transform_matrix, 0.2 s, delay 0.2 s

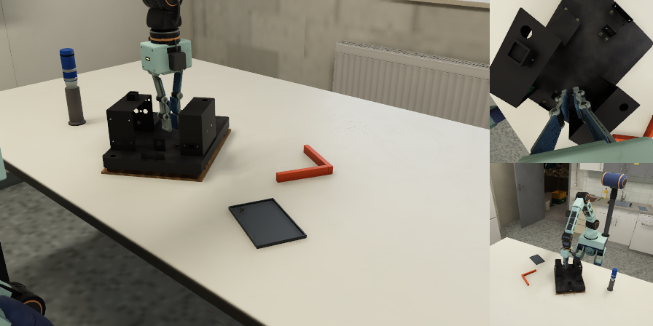R 498 -57 99, 0 0 -100, 100 -8 0, 12. Base. Camera -203 -953 514, 66 62 -42, 69 -73 0
matrix: 0.078 0.997 0.004 0.498 0.997 -0.078 -0.003 -0.057 -0.003 0.004 -1.000 0.099; gripper: 0.012
base: 0.000 0.000 0.000

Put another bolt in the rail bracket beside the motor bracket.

matrix: -0.119 0.993 0.006 0.495 0.993 0.119 -0.001 -0.065 -0.002 0.006 -1.000 0.089
